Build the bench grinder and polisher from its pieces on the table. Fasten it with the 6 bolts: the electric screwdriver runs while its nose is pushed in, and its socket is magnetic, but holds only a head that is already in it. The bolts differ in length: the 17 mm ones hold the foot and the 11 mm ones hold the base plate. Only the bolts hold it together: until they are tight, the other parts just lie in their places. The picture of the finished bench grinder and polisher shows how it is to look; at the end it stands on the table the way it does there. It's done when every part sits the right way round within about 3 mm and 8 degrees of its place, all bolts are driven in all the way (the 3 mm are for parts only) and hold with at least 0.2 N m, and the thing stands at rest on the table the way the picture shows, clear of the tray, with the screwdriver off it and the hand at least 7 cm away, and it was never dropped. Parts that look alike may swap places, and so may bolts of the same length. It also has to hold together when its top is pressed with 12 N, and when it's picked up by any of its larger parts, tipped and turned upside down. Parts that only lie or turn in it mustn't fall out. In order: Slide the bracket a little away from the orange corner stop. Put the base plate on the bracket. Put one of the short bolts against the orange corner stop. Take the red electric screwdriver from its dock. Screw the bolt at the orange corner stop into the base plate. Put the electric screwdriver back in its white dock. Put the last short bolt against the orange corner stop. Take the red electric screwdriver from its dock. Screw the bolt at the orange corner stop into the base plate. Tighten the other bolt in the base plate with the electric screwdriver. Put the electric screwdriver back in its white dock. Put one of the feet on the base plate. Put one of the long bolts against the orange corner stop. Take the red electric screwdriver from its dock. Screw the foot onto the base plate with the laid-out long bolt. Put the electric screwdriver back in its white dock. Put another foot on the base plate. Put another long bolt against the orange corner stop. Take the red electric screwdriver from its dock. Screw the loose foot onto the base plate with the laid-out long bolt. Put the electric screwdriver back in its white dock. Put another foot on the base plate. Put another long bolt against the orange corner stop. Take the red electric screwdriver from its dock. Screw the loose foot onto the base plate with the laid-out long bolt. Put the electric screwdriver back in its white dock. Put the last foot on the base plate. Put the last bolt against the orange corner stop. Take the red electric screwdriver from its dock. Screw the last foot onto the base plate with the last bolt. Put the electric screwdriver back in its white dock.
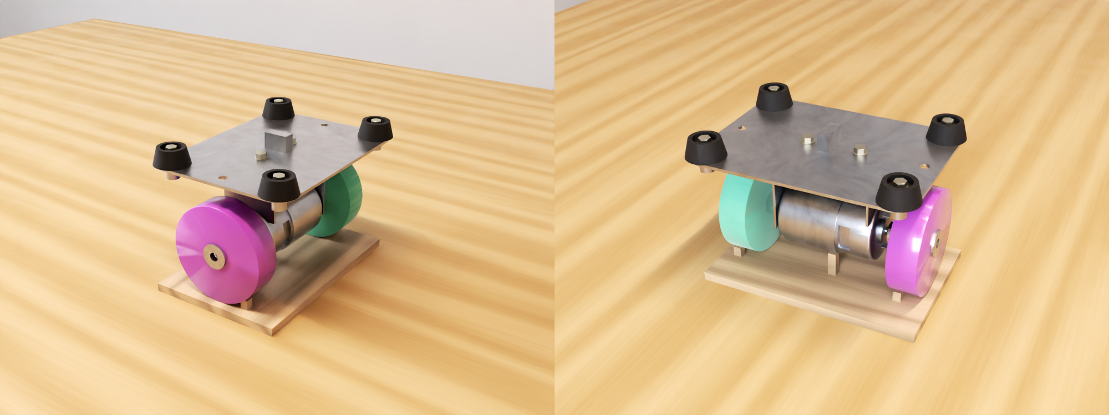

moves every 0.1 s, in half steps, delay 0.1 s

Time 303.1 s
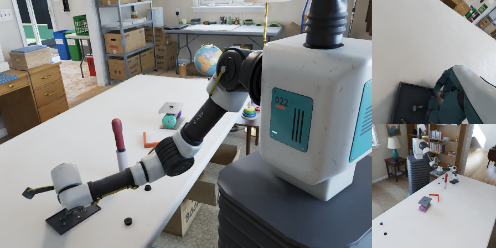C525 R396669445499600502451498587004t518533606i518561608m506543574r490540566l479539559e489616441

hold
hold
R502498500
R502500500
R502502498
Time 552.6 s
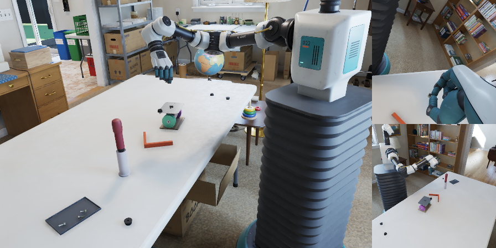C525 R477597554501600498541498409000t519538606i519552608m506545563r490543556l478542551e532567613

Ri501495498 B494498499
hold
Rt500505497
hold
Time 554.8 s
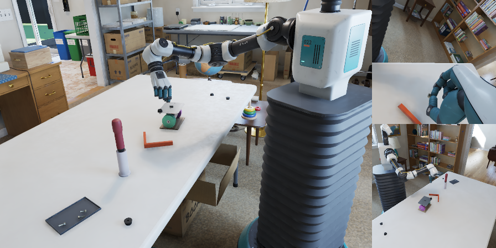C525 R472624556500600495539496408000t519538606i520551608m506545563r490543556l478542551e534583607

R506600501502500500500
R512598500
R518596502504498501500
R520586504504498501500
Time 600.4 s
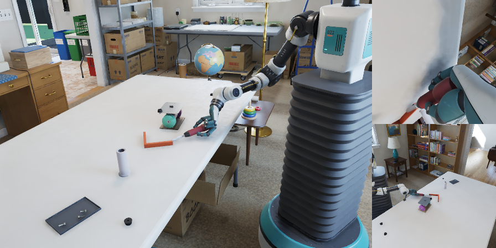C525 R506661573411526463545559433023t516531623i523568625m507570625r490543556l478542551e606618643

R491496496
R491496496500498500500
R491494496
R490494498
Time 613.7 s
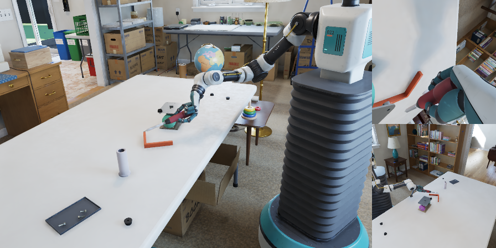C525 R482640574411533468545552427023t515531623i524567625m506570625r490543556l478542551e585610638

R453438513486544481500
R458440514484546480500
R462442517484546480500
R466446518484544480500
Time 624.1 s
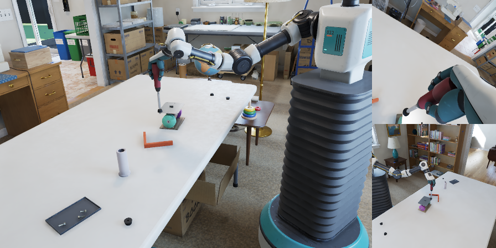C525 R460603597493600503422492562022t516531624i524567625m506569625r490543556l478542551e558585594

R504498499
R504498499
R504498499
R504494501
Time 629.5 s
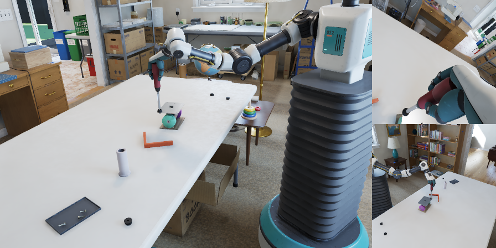C525 R460602597493600503422493562023t516530624i524567625m507569625r490543556l478542551e557585594

R504498501
R504500501
R504498501
R504498499
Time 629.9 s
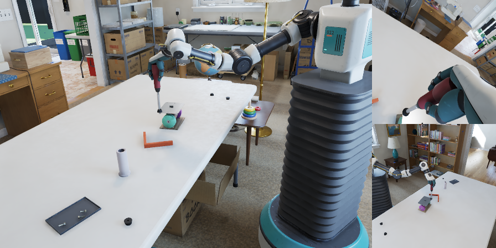C525 R460603597493600503422492562022t516530623i524567625m507569625r490543556l478542551e557585594

R504494499
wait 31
R504492501
R504490501
R504486501
hold
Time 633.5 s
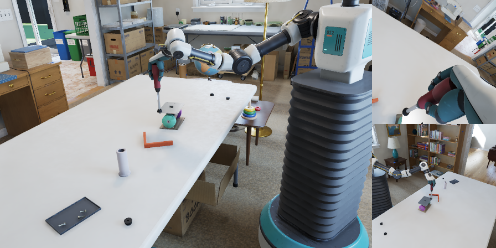C525 R460603597493600503422493562023t516530623i524567625m507569625r490543556l478542551e557585594

hold
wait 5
Ri498493498
hold
hold
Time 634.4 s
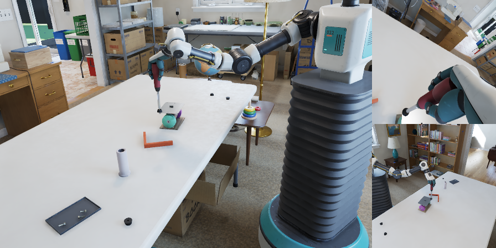C525 R460602597493600503422492562023t516530623i523567625m507569625r490543556l478542551e557585594

R504494499
R507494497
R507496497
hold
R504498501
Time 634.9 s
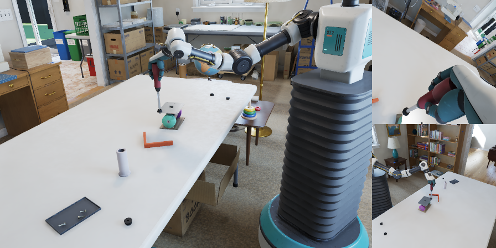C525 R460603597493600503422492562023t516530623i523567625m507569625r490543556l478542551e558585594

R504498501
R504500501
R504498499
R504494499i499493498
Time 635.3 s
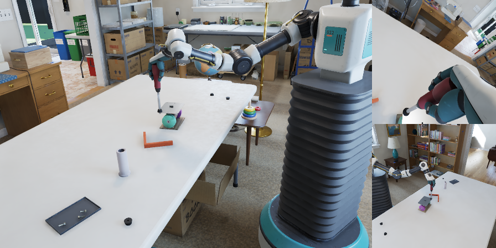C525 R460603597493600503422492562023t516530623i523567625m507569625r490543556l478542551e558586594

hold
hold
Rm499491497
hold
hold
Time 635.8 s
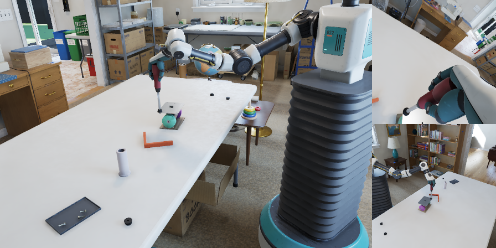C525 R460603597493600503422492562023t516531623i523567625m506569625r490543556l478542551e558586594

Rt501517494
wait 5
Rt500517494
hold
hold
hold
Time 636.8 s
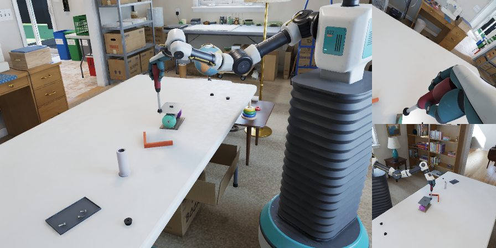C525 R460603597493600503422492562023t516531623i523567625m506569625r490543556l478542551e558586594

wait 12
Rt500517494
hold
hold
hold
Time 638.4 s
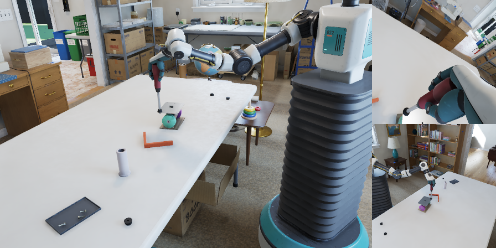C525 R460603597493600503422492562023t515531623i523567625m506569625r490543556l478542551e558586594

R504492499
R504488499
R504486501
R504488501
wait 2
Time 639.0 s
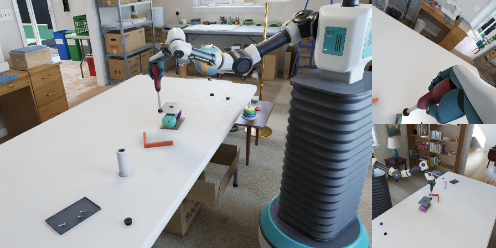C525 R460602597493600503422493562023t515531623i523567625m506569625r490543556l478542551e557585594

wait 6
R502494498
R503494496
R503494496
R503494496
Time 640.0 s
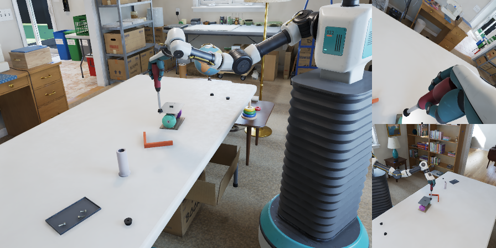C525 R460602596493600503422492562023t515531623i523567625m506569625r490543556l478542551e557585594

hold
R502496498
R504498499
R504498499
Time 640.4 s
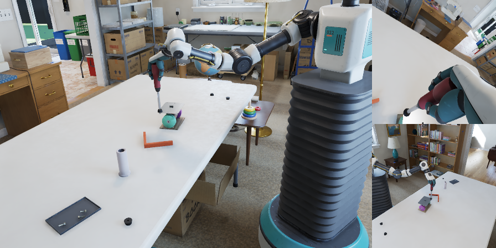C525 R460603596493600503422492562023t515531623i523567625m506569625r490543556l478542551e557585593

R504498499
R504498501
R504494499
hold
hold
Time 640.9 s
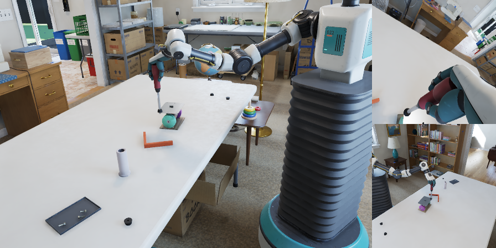C525 R460603596493600503422492562023t515531623i523567625m506570625r490543556l478542551e557585593

R504494501
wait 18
Rm500490496
hold
hold
hold
hold
hold
hold
hold
hold
hold
hold
hold
R504490499
R504488501t501517494
R504488501
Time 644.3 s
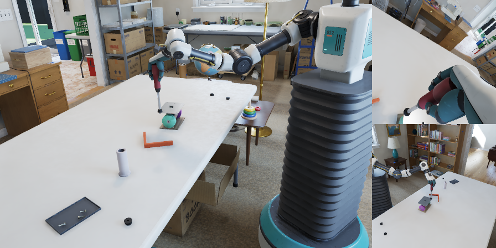C525 R460603596493600503422493562023t515531623i523567625m506569625r490543556l478542551e557585593

hold
R504492499
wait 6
Rm500490497
hold
R502494498
hold
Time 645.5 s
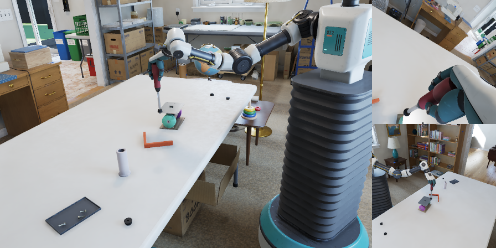C525 R460602596493600503422492562023t515531623i523567625m506570625r490543556l478542551e557585593

R502496500
R504498501t502517494
R504498501
R504498499
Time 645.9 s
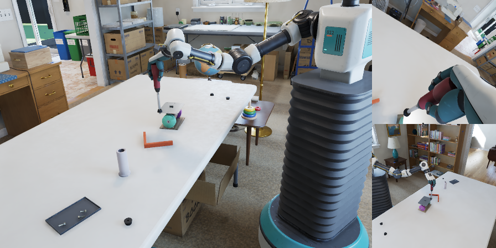C525 R460603596493600503422493562023t515531623i523567625m506570625r490543556l478542551e557585593

R504498499
R504498499
R504494501
hold
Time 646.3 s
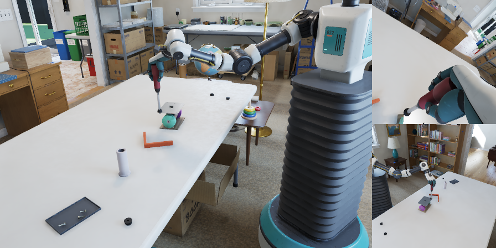C525 R460603596493600503422492562023t515531623i523567625m506570625r490543556l478542551e557585593

hold
hold
R504494499t501517494
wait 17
Ri500493498
hold
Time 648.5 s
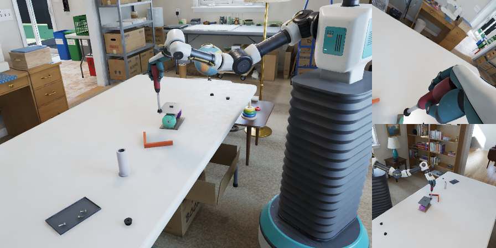C525 R460603596493600503422492562022t515531623i523567625m506570625r490543556l478542551e557585593

hold
Rt501519494i499492498m500489496
R504498499t502526489i498488496m500485494
R502502498t502527489
R504506499t502529488i498486496m500483494
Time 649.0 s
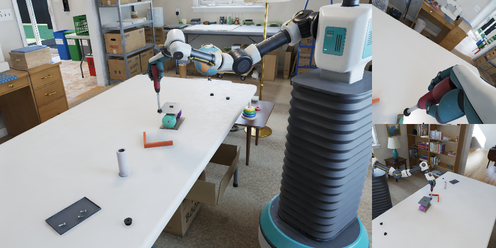C525 R460603596493600503422492562022t515531623i524566625m506569625r490543556l478542551e557585593

R504508501
hold
R502506500t504529488
hold
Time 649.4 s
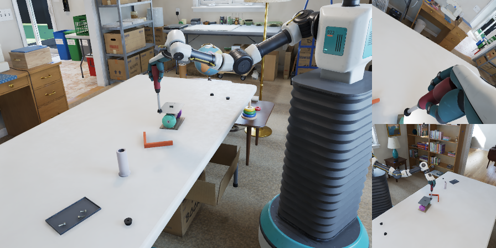C525 R460604596492600503422492562021t514531623i524565625m506569625r490543556l478542551e558585593

hold
R504506499
hold
R504506499t505529488
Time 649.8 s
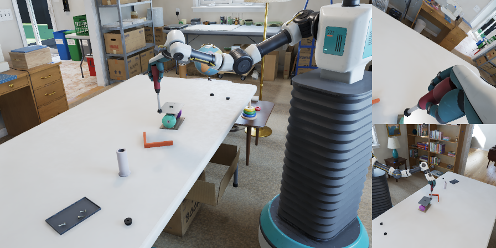C525 R460604596492600503422492562021t514531623i524565625m507569625r490543556l478542551e558585593

hold
hold
hold
hold
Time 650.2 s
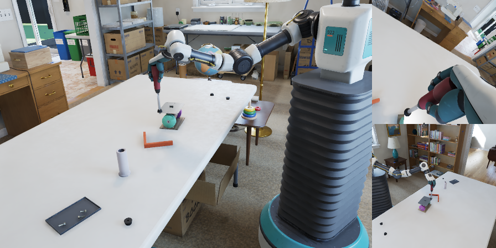C525 R460604596492600503422492562021t514531623i524565625m507569625r490543556l478542551e558585593

Rt505529488
hold
hold
hold
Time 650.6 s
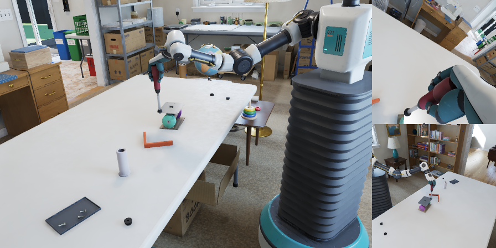C525 R460604596492600503422492562021t515531623i524566625m507569625r490543556l478542551e558585593

R504506499t505529488
hold
hold
hold
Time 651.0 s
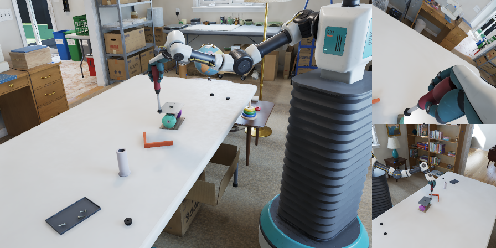C525 R460605596492600503422492562021t516531623i524566625m506569625r490543556l478542551e558585593

R504506499
hold
R504506501
hold
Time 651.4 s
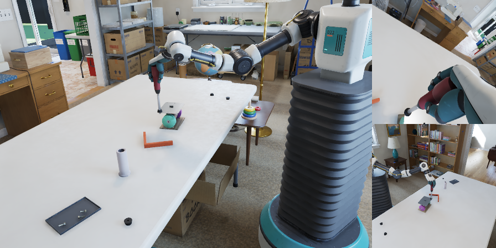C525 R460605596492600503422492561021t516531623i524566625m506569625r490543556l478542551e558586593

hold
R504506499
hold
R504506499
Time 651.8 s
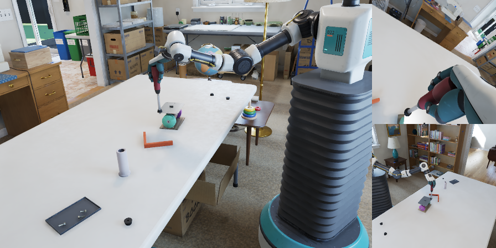C525 R460605596492600503422492561021t516531623i524566625m506569625r490543556l478542551e558586593

hold
R504506499
R504508499
hold
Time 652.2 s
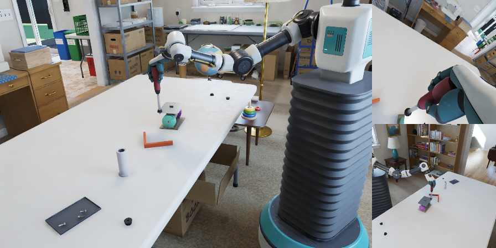C525 R460605596492600503422492561021t516531623i524566625m506569625r490543556l478542551e558586593

hold
hold
Rt507529488i498490497m499481493
hold
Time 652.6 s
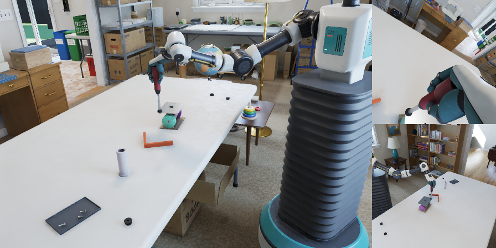C525 R459606596492600503421492561020t514532623i524563624m507570625r490543556l478542551e558586594

R506508501
hold
hold
hold
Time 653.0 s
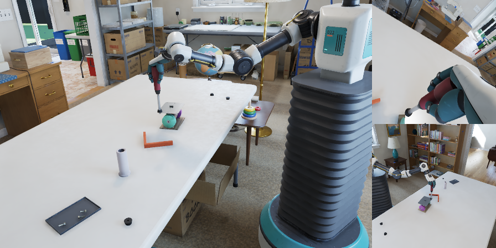C525 R459606596492600503421492561020t515532623i524564625m507570625r490543556l478542551e558586594

Rm499481492
R504506499
Rt506528488
hold
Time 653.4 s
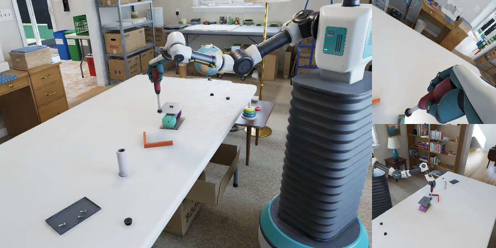C525 R459606596492600503422492561020t515532623i524564625m507570625r490543556l478542551e558586593

hold
hold
hold
hold
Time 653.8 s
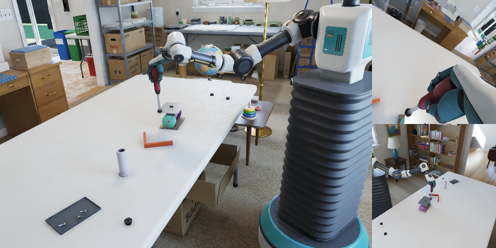C525 R459606596492600503422492561020t517532623i524564625m507570625r490543556l478542551e558586593

Rt504528488
hold
hold
hold
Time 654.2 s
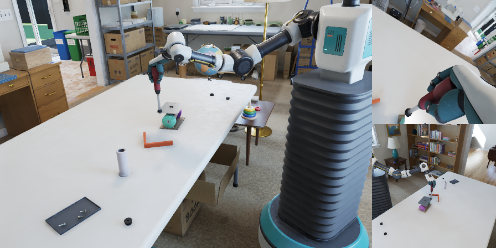C525 R459606596492600503422492561020t517532623i524564625m507570625r490543556l478542551e558586593

hold
hold
hold
hold
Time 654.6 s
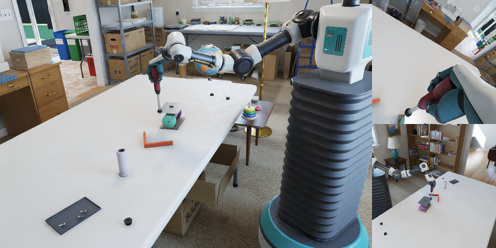C525 R459606596492600503422492561020t517532623i524564625m507570625r490543556l478542551e558586593

hold
hold
hold
hold
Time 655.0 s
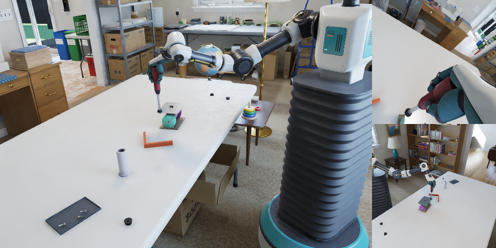C525 R459606596492600503422492561020t517532623i524564625m507570625r490543556l478542551e558586593

hold
hold
Rt503528488
hold
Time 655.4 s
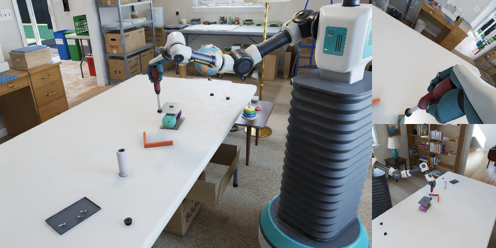C525 R459606596492600503422492561020t517532623i524564625m507570625r490543556l478542551e558586593

hold
hold
hold
hold
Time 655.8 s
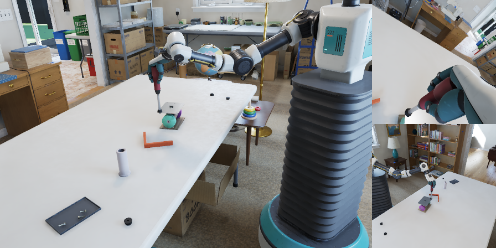C525 R459606596492600503422492561020t517532623i524564625m507570625r490543556l478542551e558586593

hold
hold
hold
hold
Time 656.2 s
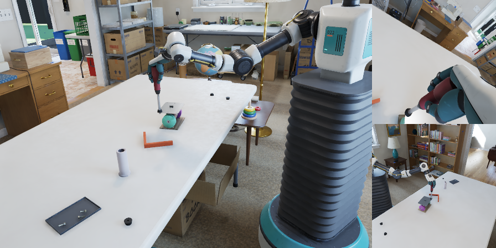C525 R459606596492600503422492561020t517532623i524564625m507570625r490543556l478542551e558586593

hold
hold
hold
hold
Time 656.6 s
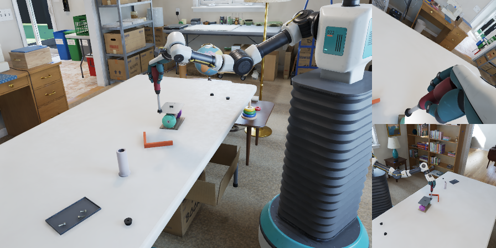C525 R459606596492600503422492561020t517532623i524564625m507570625r490543556l478542551e558586593

hold
R504504501t503525490i498492498m499484494
R504496501t502523491i498493498
R504490499t502522492
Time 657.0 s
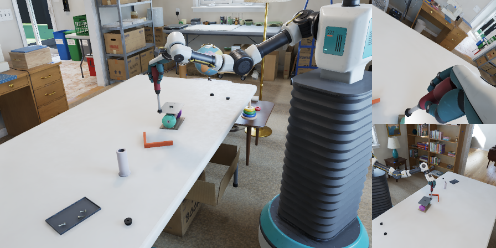C525 R459606596492600503422492561020t517532623i524564625m507570625r490543556l478542551e558586593

R506484499t502521492i498494498
R506476499t502520493m499485494
R504466501
R505456505t502519493
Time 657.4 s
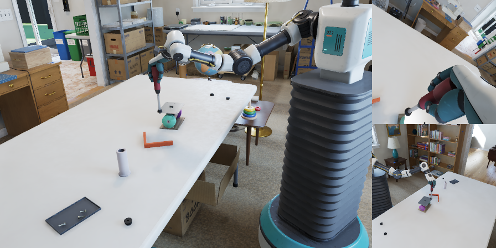C525 R459604596493600503421493561021t517532623i524565625m506570625r490543556l478542551e557585593

R507466514500502500500t501519493
R507476528498504500500i499494499
R505484548496504499500t500518494
R508488573496504501500m501486495
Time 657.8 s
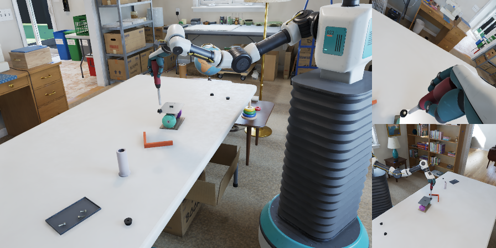C525 R460598600493600502423493563021t517532623i524565625m505570625r490543556l478542551e556583597

R512492590496504501500
R518490602494506501500
R522482604t500519493i498495498
R525474599498502502500
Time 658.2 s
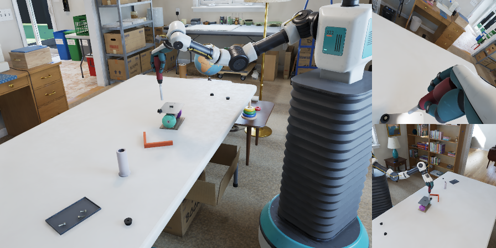C525 R462597619492600498425495566021t517531624i524564625m507570625r490543556l478542551e557586615

R530464594500498502500
R532458582500496502500t499518494
R533454568502494500500
R529460547504494499500
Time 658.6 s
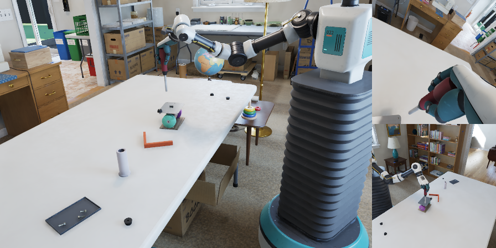C525 R467591638491600498424495565021t517532624i523565625m507570625r490543556l478542551e562583635

R523470529
R514480513502496498500
R507488506
hold
